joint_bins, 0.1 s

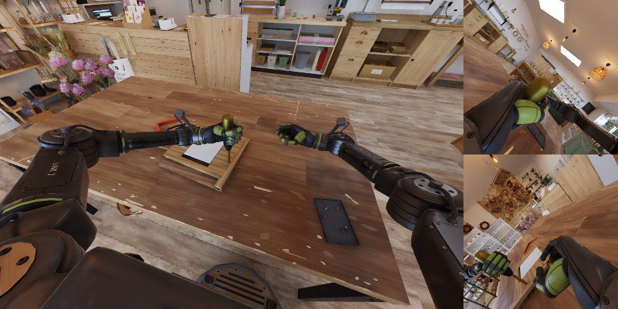R joints 76 18 -102 35 8 66 155, 597 -12 135, -51 85 -12, 85 52 1, 5, tips 17 32 106, 18 61 108, 6 43 74, -10 41 66, -22 39 59. L joints 77 54 -101 88 23 55 139, 467 103 210, -48 -87 8, -87 46 -18, 0, tips 37 -65 102, 20 -35 72, 5 -33 72, -9 -29 69, -20 -28 67. Torso joints 327. Base. Head 17 47. Camera 100 24 536, 65 20 -73, 29 -96 0

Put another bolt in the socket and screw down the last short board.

128 128 128 127 128 128 128 13 128 128 128 128 128 128 128 128 128 128 128 128 128 128 128 127 128 128 128 128 128 127 1 128 128 128 128 128 128 128 128 128 128 128 128 128 128 128 128 128 128 128 128 128
